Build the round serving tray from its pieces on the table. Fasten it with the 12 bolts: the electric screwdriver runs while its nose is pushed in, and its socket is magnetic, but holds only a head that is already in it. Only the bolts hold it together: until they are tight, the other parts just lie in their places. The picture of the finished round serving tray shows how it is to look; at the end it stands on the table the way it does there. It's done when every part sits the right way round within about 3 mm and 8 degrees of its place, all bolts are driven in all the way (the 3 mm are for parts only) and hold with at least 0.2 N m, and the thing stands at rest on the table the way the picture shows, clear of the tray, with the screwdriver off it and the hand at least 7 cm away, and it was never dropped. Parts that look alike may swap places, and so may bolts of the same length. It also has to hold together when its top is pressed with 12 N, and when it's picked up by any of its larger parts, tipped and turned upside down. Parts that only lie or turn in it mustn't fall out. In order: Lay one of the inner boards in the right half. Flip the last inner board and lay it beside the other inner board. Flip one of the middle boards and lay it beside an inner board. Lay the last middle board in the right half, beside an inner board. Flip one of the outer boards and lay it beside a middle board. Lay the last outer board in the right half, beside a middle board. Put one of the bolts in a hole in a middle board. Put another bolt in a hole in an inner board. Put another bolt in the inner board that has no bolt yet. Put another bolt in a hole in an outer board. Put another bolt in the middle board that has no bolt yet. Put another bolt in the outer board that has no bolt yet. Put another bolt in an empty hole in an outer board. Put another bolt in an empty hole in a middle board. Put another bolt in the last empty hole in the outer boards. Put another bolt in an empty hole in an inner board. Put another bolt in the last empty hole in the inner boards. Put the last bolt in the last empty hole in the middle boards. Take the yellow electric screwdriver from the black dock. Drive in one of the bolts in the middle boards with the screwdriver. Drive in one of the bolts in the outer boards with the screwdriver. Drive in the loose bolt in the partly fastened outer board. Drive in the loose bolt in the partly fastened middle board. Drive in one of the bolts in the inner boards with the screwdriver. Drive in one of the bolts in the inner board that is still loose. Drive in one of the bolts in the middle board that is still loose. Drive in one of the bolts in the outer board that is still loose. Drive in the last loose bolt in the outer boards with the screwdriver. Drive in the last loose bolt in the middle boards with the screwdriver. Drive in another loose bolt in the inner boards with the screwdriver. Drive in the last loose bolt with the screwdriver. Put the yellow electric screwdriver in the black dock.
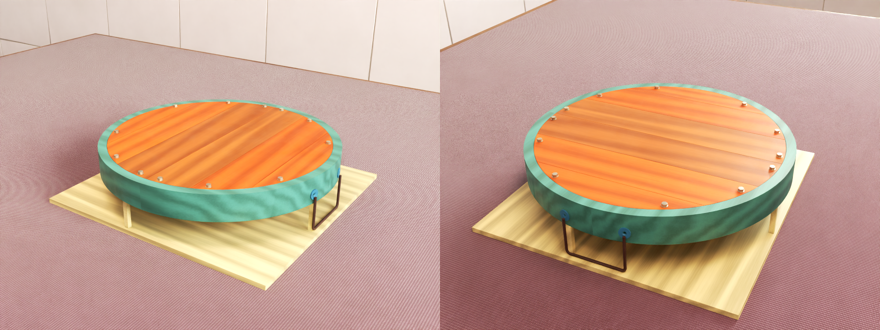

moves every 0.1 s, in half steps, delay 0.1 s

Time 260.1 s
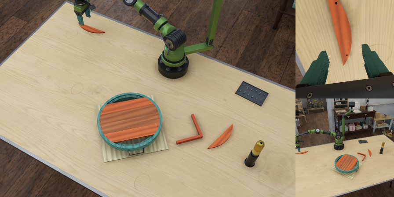C555 R406848627500600500458500409064e479786600

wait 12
R500502500500502500489
R503510497
R511522493500500500500
R518538490
R525554486
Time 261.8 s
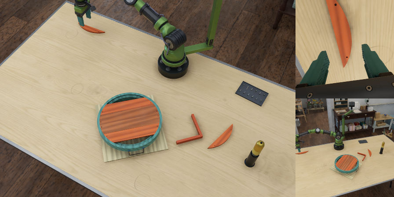C555 R407851626500600500457500410061e482785603

R524554488
R515542492
R505530497
R501522498
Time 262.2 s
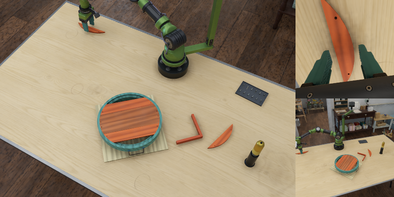C555 R411860624500600500457500410053e485786606

R502512500
hold
R500500500
R500500500500498500470
